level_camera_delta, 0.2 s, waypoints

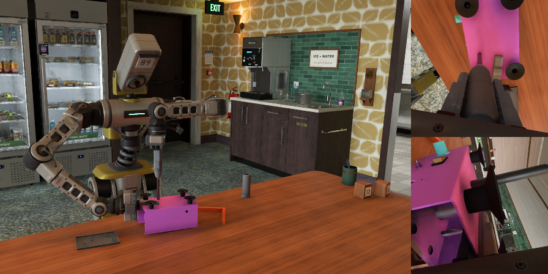R -181 548 1398, 99 0 17, 0 -100 0, 1. L -179 400 1444, -1 100 1, 0 1 -100, 32. Base. Camera 1411, 0 20 98, 100 -2 0

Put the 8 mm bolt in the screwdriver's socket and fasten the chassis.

R501500500500500500499 L500504500500500500490
